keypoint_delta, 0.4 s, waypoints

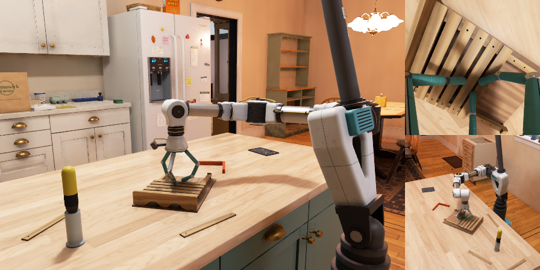R -98 426 1107, 0 100 0, 23 0 97, 29, tips 0 -22 167, 17 11 166, -17 11 166. Base. Camera 446, 0 20 98, 100 1 0

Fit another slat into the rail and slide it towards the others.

R500488500500500497503499505t500499500i502500501m498500501 B500500500
